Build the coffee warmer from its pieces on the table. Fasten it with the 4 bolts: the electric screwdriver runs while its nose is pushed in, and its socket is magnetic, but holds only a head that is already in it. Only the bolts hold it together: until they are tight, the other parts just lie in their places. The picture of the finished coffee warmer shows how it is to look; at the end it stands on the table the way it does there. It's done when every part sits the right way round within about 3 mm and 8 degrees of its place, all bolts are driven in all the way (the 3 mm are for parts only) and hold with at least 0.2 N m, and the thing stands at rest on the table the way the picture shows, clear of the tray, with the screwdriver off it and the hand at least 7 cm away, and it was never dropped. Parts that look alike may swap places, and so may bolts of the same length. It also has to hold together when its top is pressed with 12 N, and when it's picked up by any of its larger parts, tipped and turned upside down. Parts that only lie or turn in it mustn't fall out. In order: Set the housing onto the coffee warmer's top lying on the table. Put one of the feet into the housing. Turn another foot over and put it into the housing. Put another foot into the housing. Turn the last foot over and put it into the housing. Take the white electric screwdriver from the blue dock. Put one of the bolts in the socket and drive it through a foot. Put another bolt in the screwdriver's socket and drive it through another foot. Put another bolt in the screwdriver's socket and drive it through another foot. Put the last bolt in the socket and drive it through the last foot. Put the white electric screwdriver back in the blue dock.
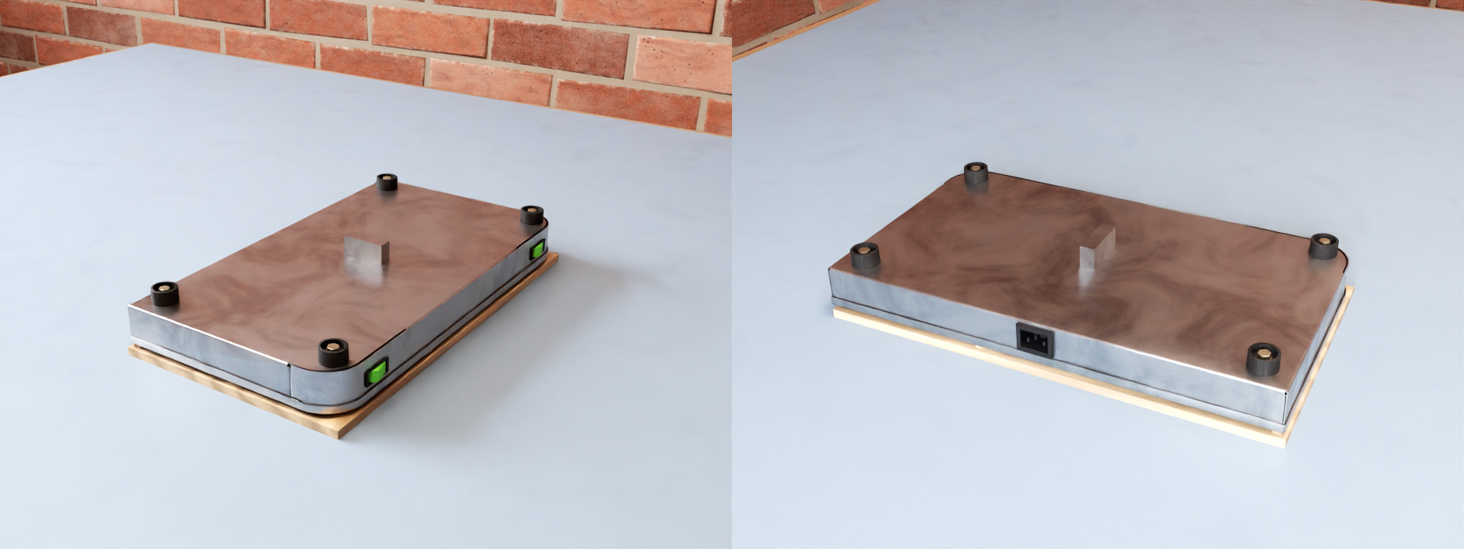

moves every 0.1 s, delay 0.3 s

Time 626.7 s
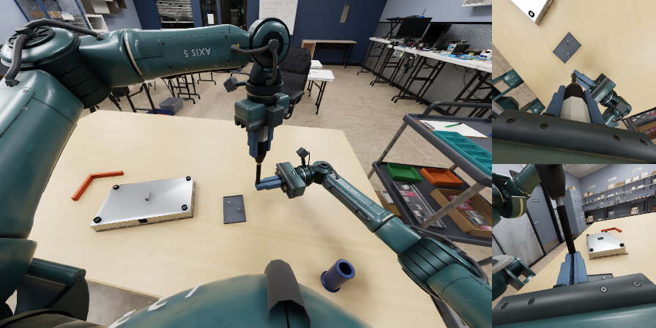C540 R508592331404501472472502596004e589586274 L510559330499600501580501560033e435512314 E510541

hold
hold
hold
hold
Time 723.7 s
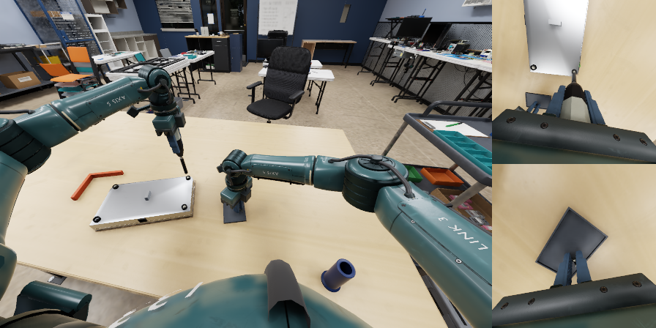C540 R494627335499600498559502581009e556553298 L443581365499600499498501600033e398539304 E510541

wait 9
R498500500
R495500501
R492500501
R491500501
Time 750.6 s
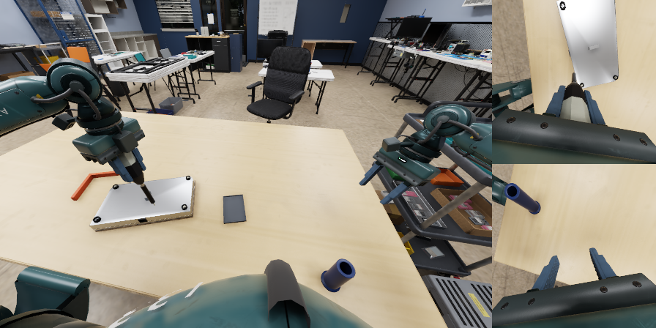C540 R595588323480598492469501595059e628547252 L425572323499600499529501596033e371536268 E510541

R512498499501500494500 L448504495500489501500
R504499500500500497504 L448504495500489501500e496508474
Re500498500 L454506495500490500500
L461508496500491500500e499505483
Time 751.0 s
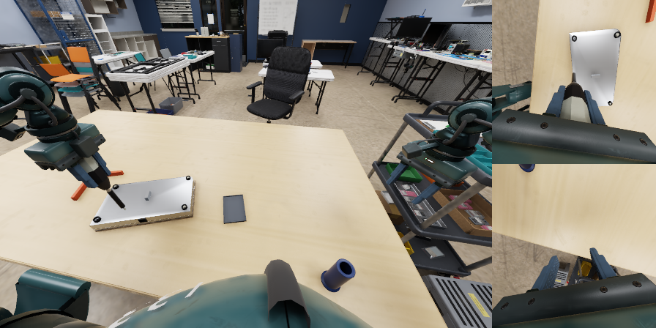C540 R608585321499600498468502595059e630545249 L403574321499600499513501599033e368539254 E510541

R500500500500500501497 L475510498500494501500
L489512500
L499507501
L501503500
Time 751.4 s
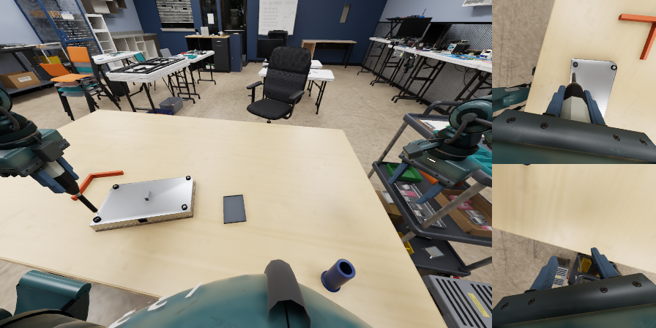C540 R608584321501600498468502595060e630544249 L383577319499600499498501600033e367540247 E510541

R500500500
hold
hold
hold
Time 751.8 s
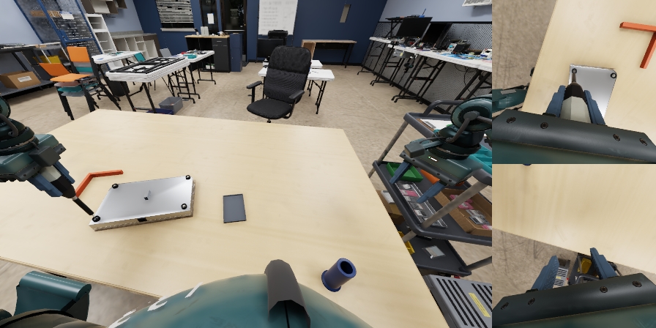C540 R608584321500600498468502595060e630544249 L383580320498600499498501600033e367540246 E510541

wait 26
L499500500
L498501500
L498503500
L498504500
L499504500
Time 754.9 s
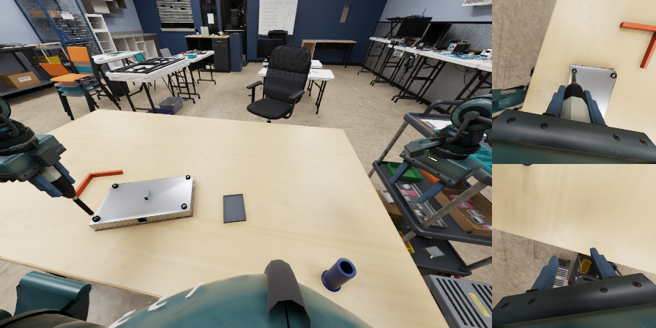C540 R608584321500600498468502595060e630544249 L382580320498600499498501600033e367540246 E510541

L499503500
L500502499
L500502499
L501502500
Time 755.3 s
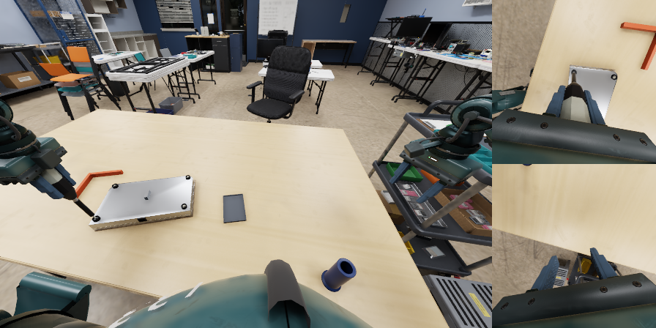C540 R608584321500600498468502595060e630544249 L382582320498600499498501600033e367540246 E510541

L500502500
L500502500
L500501500
L500501501
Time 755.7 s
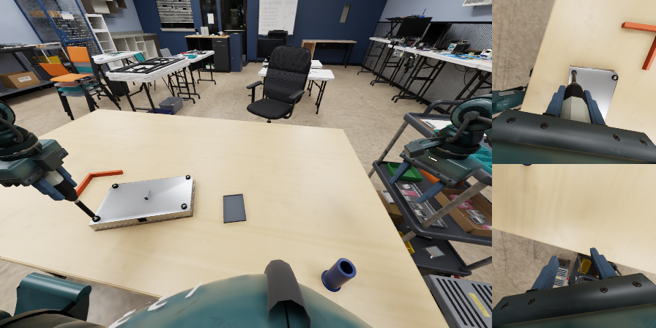C540 R608584321500600498468502595060e630544249 L382583320498600499498501600033e367540245 E510541

L500502500
L500503500
L500504500
L500499500
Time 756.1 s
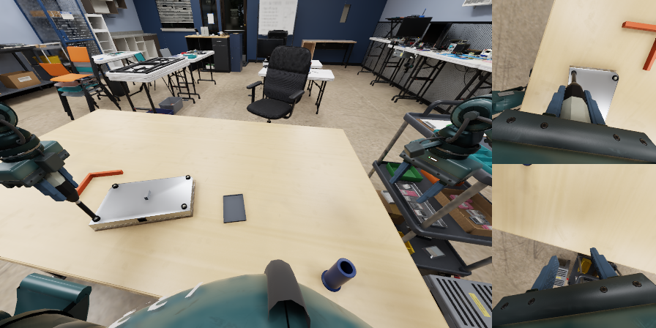C540 R608584321500600498468502595060e630544249 L382585320498600499498501600033e367540245 E510541

hold
hold
hold
hold
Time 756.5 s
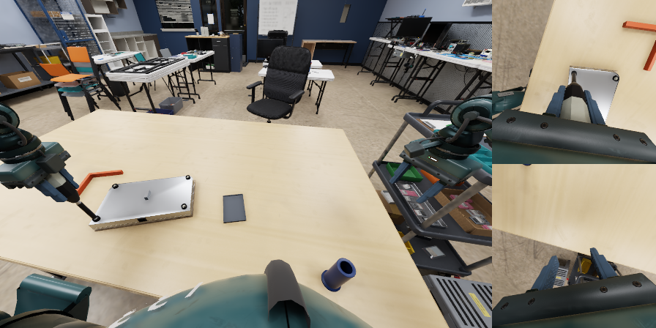C540 R608584321500600498468502595060e630544249 L382585320498600499498501600033e367540245 E510541

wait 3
L500501500
L500503500
L500505500
L500505500
L500504500
L500504500
L500505500
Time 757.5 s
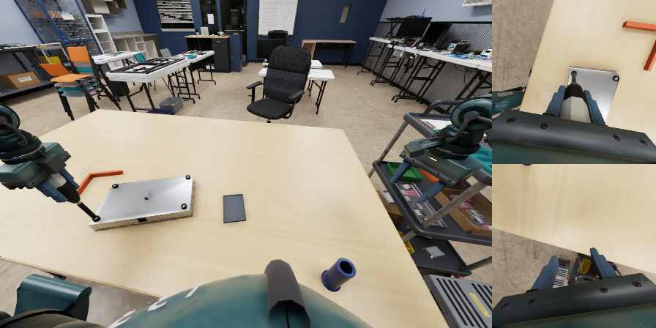C540 R608584321500600498468502595060e630544249 L382586320498600499498501600033e367540245 E510541

hold
hold
L499505500
hold
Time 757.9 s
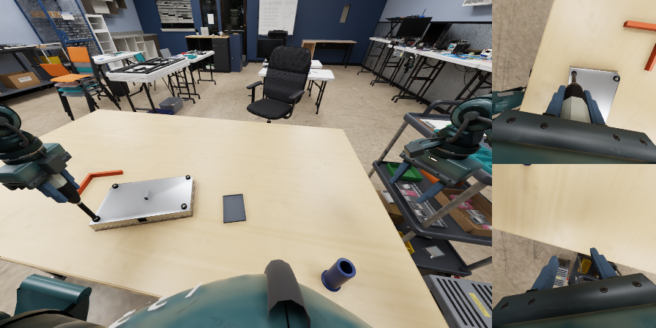C540 R608584321500600498468502595060e629544249 L382586320498600499498501600033e367540245 E510541

hold
hold
L500505500
hold
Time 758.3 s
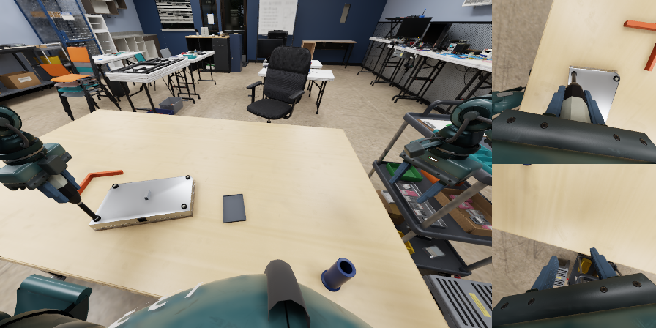C540 R608584321500600498468502595060e629544249 L382586320498600499498501600033e367540245 E510541

hold
L499505500
hold
hold
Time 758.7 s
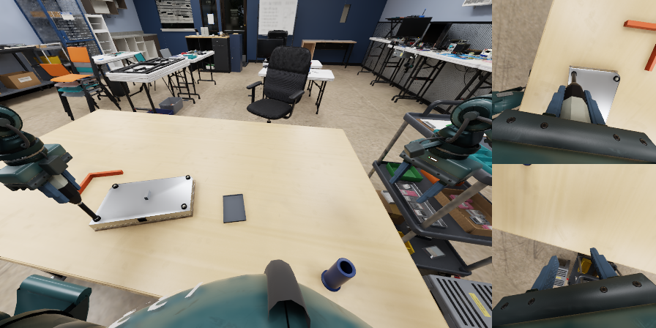C540 R608584321500600498468502595060e629544249 L382586320498600499498501600033e367540246 E510541

hold
L500505499
hold
hold
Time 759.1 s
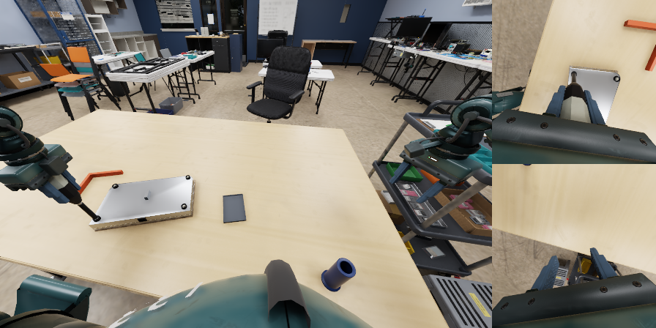C540 R608584321500600498468502595060e629544249 L382587320498600499498501600033e367540246 E510541

L499505500
hold
hold
L500505500500500500500
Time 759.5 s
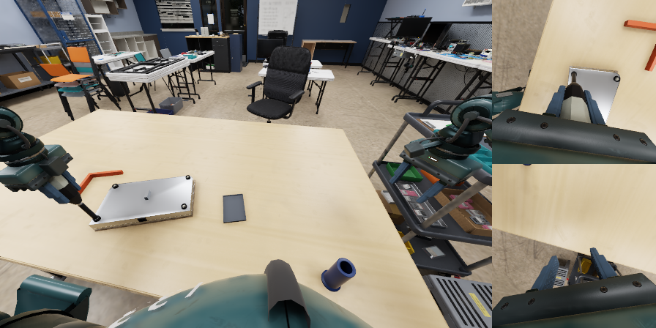C540 R608584321500600498468502595060e629544249 L382587320498600499498501600033e367540245 E510541

hold
L500505500
hold
L499505500
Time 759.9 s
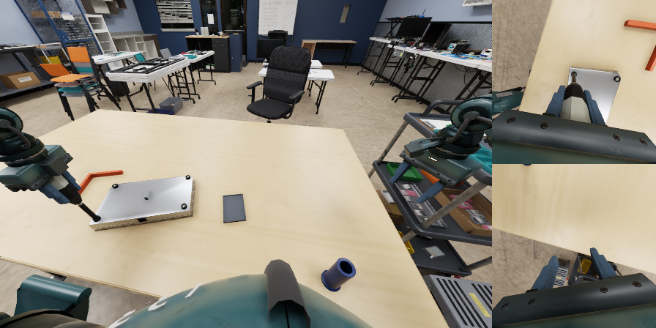C540 R608584321500600498468502595060e629544249 L382587320498600499498501600033e367540245 E510541

hold
L499505500
L500505500
L500505500
